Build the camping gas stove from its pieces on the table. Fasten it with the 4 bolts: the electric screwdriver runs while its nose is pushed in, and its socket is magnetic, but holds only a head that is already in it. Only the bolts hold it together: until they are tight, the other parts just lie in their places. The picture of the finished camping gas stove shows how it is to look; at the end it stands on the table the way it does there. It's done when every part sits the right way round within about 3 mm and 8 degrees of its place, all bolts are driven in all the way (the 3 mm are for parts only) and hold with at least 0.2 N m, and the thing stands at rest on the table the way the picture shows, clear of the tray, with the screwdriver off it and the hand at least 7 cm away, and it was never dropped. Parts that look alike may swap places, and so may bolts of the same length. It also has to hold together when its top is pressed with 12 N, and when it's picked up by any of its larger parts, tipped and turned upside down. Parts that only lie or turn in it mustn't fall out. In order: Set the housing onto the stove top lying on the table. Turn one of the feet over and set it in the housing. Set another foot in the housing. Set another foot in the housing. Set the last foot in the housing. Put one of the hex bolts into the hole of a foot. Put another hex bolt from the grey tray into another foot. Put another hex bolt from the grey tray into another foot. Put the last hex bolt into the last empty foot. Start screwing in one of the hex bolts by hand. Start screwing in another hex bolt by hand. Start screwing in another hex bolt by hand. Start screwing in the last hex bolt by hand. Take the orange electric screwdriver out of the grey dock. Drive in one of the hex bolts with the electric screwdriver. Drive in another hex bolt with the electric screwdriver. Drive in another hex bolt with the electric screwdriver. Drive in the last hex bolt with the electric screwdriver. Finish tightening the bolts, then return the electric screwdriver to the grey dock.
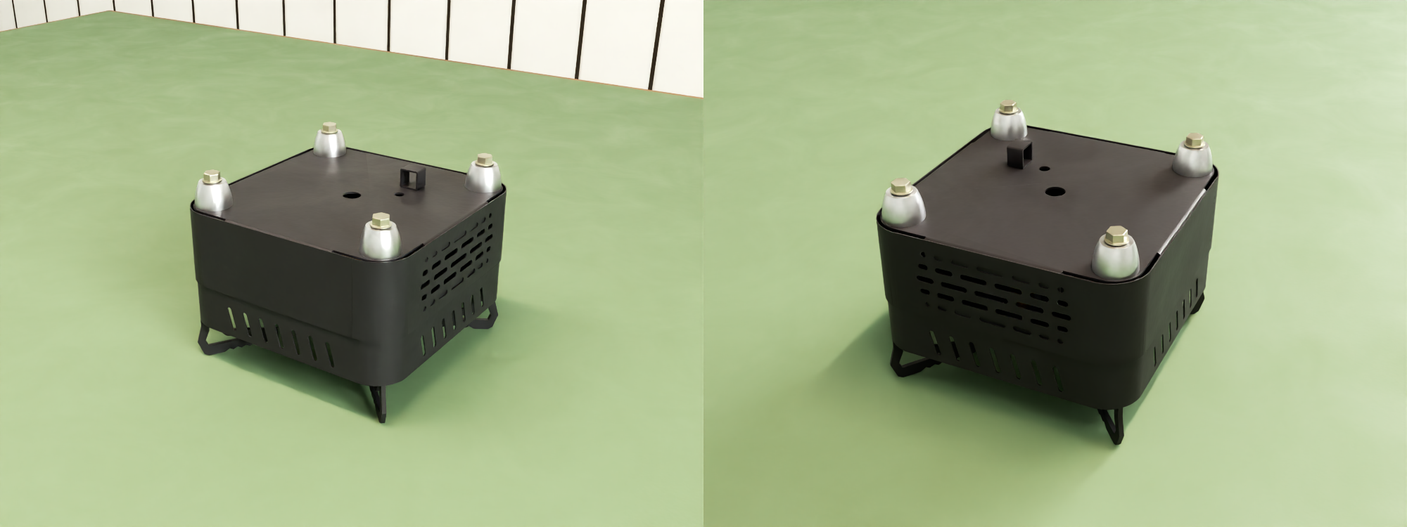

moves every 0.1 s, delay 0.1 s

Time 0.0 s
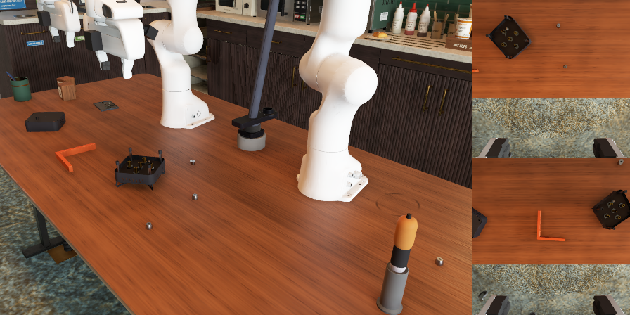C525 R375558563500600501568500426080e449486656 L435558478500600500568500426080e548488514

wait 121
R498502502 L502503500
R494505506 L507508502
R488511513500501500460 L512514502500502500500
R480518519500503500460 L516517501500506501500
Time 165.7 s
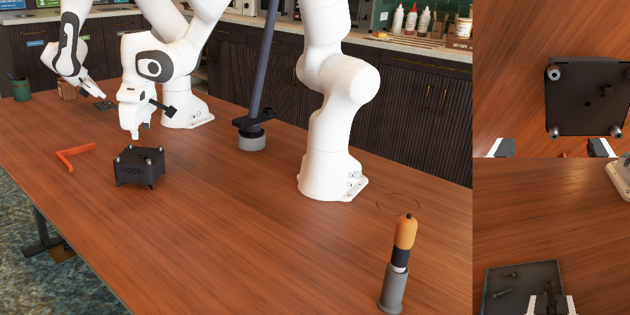C525 R358634683563573527547492412008e395503635 L434618541495600500489499401080e526495512

R484483456484491499500 L534497500499484504500
R484485454484491500500 L534498501500484504500
R484487453484491500500 L534498502500484504500
R484488452484490500500 L534498502500485504500
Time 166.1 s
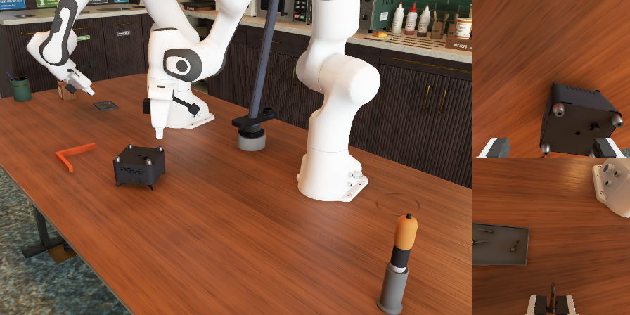C525 R353627666561577519556475421008e400499637 L447617541489599497510498401080e536491518

R484488452484490501500 L532497501500486503500
R485490451484490501500 L527497499500488503500
R486492450484490502500 L521498499500491502500
R488492449484490502500 L516499499
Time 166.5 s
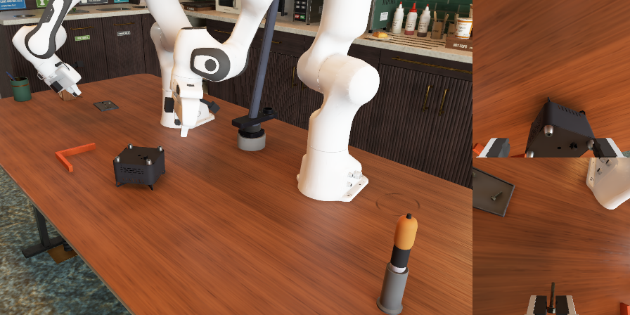C525 R346623646558581510568459439008e403498636 L461616541484599495532500405080e550487526

R491491450484490502500 L510499499
R496493450484490503500 L505499500
R500493449484490504500
R506493450484490504500 L500500500
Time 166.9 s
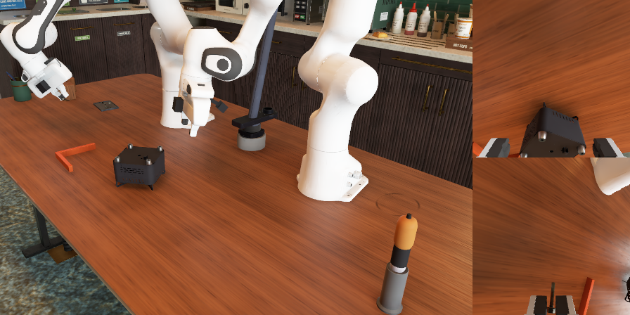C525 R342619624555584499577449461008e404497634 L466615541484598494535500406080e555487529

R510492452484490504500
R516492453485490504500
R521493452485489505500
R526495455485489505500
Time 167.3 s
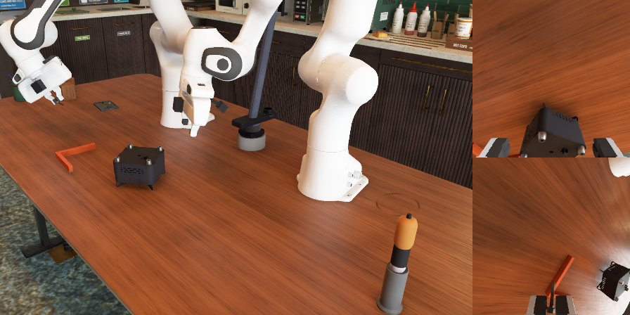C525 R347616604551585489584448486008e409495634 L466615541484599494535500406080e555487529

R528496458485490505500
R532498460485490506500
R536499463486490507500
R540499467486490507500
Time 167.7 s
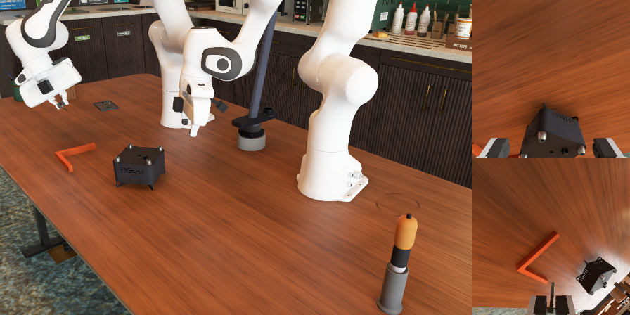C525 R359614585547586478588454511008e417492635 L466615541484599494535500406080e555487529

R542498470486489507500
R544499472486489507500
R545500472487490507500
R544502472487490508500
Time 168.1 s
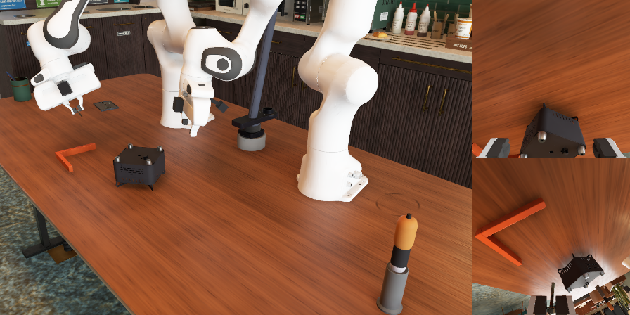C525 R377614572542585468589469534008e426489637 L466615541484599494535500406080e555487529

R543502471487489508500
R543501472487490508500
R543500472487490509500
R543501474488490509500
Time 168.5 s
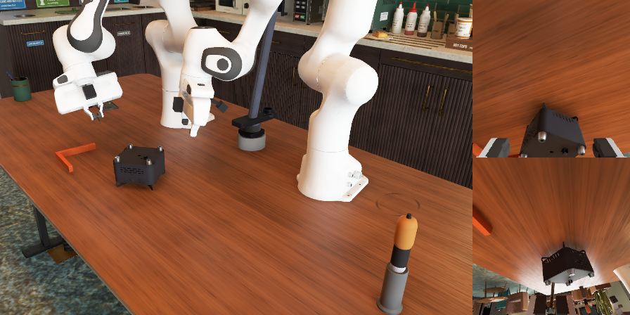C525 R395614559538582457585488552008e433488638 L466615541484599494535500406080e555487529

R543502474490491508500
R540504475492493506500
R535508477494495504500
R522513483
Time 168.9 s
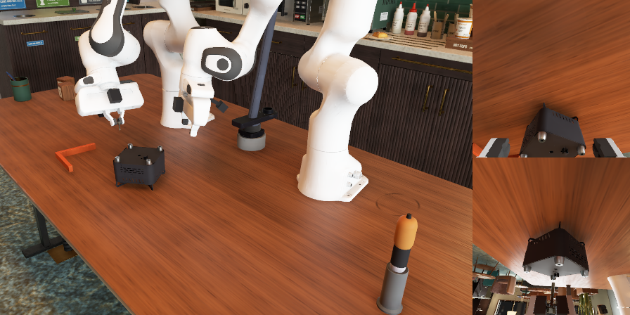C525 R415616547534579449577509564008e437488633 L466615541484599494535500406080e555487529

R510516489
R503514496500500500500
R501509499
R500504500
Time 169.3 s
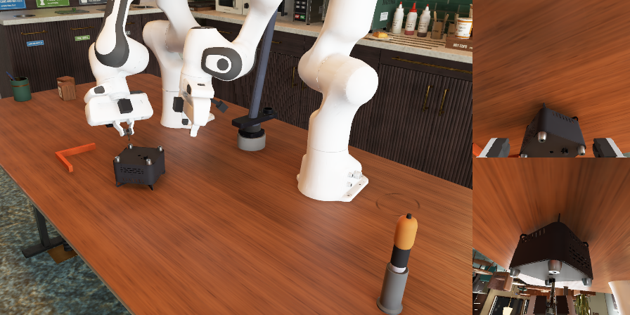C525 R420622543533579448576511565008e435490626 L466615541484599494535500406080e555487529

hold
hold
hold
R500500500
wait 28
R500501499500500499500
R500501499501499498500
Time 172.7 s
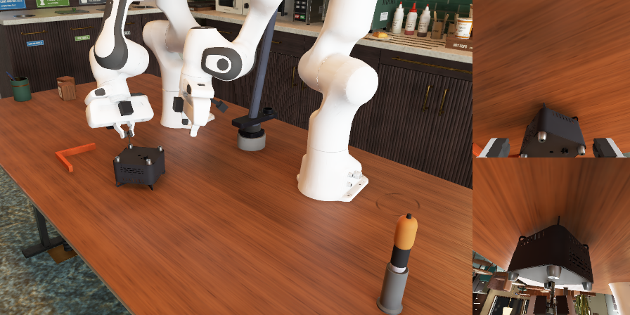C525 R420622543533579448576511565008e434490626 L466615541484599494535500406080e555487529

R499501500
hold
R500501500
hold
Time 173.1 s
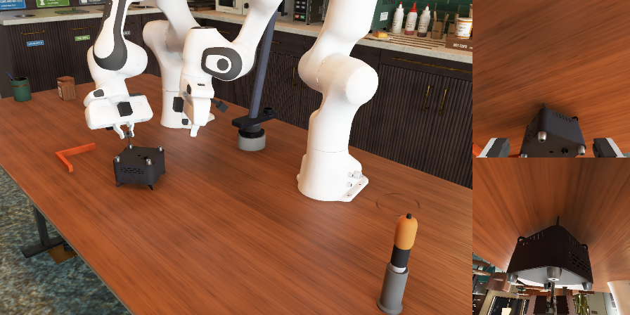C525 R420623543535579449575509565008e434491625 L466615541484599494535500406080e555487529

hold
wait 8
R500501500
hold
R500502500
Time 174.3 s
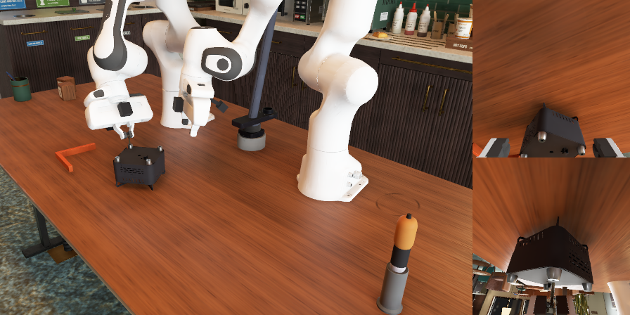C525 R420623543535579449575509565008e434491625 L466615541484599494535500406080e555487529

hold
hold
R500501500
R500502500
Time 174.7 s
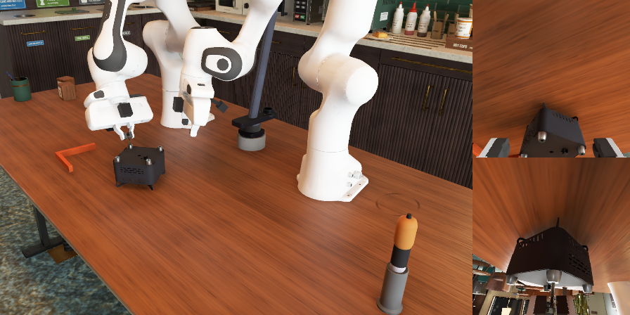C525 R420624543535579449575509565008e433491624 L466615541484599494535500406080e555487529

hold
R500501500
R500501500
R500502500
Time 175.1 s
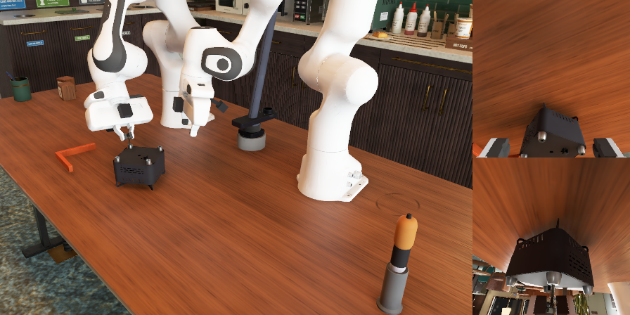C525 R420624543535579449575509565008e433491624 L466615541484599494535500406080e555487529

hold
R500501501
R500501500
R500501500
